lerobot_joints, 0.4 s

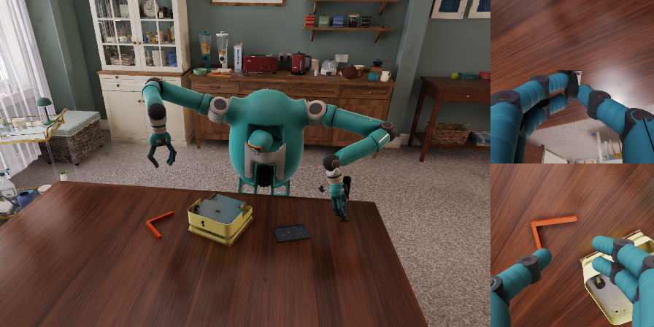R joints 61 111 -50 117 -71 83 76, 331 -439 273, 0 0 -100, -64 77 0, 40, tips 0 -29 145, 12 28 146, -12 27 147. L joints 57 80 -67 129 -123 87 -143, 367 355 92, 18 31 -94, -86 50 0, 6, tips 0 12 145, 12 -11 146, -12 -11 146. Torso joints 481. Base. Camera 1557 34 922, -89 -8 -46, -9 100 1
{"right_j1.pos": 60.5, "right_j2.pos": 111.2, "right_j3.pos": -50.2, "right_j4.pos": 117.2, "right_j5.pos": -71.4, "right_j6.pos": 83.3, "right_j7.pos": 76.0, "right_grip.pos": 31, "right_thumb_x.pos": 0.0, "right_thumb_y.pos": -29.2, "right_thumb_z.pos": 145.5, "right_index_x.pos": 11.5, "right_index_y.pos": 27.6, "right_index_z.pos": 146.5, "right_middle_x.pos": -11.5, "right_middle_y.pos": 27.5, "right_middle_z.pos": 146.7, "left_j1.pos": 57.0, "left_j2.pos": 79.6, "left_j3.pos": -67.4, "left_j4.pos": 128.7, "left_j5.pos": -123.1, "left_j6.pos": 86.6, "left_j7.pos": -143.1, "left_grip.pos": 4, "left_thumb_x.pos": 0.0, "left_thumb_y.pos": 11.7, "left_thumb_z.pos": 144.6, "left_index_x.pos": 11.5, "left_index_y.pos": -11.1, "left_index_z.pos": 146.2, "left_middle_x.pos": -11.5, "left_middle_y.pos": -11.1, "left_middle_z.pos": 146.0, "t1.pos": 481.0, "forward.pos": 0.0, "left.pos": 0.0, "turn_left.pos": 0.0}

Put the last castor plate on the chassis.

{"right_j1.pos": 60.5, "right_j2.pos": 111.4, "right_j3.pos": -50.3, "right_j4.pos": 117.3, "right_j5.pos": -71.3, "right_j6.pos": 83.2, "right_j7.pos": 75.9, "right_grip.pos": 31, "right_thumb_x.pos": 0.0, "right_thumb_y.pos": -28.8, "right_thumb_z.pos": 145.4, "right_index_x.pos": 11.5, "right_index_y.pos": 27.7, "right_index_z.pos": 146.4, "right_middle_x.pos": -11.5, "right_middle_y.pos": 28.3, "right_middle_z.pos": 146.1, "left_j1.pos": 57.0, "left_j2.pos": 79.7, "left_j3.pos": -67.4, "left_j4.pos": 128.9, "left_j5.pos": -123.1, "left_j6.pos": 86.7, "left_j7.pos": -143.0, "left_grip.pos": 0, "left_thumb_x.pos": 0.0, "left_thumb_y.pos": 1.5, "left_thumb_z.pos": 139.9, "left_index_x.pos": 11.5, "left_index_y.pos": -2.2, "left_index_z.pos": 142.3, "left_middle_x.pos": -11.5, "left_middle_y.pos": -3.3, "left_middle_z.pos": 143.0, "t1.pos": 481.0, "forward.pos": -12.1, "left.pos": -50.9, "turn_left.pos": 0.0}
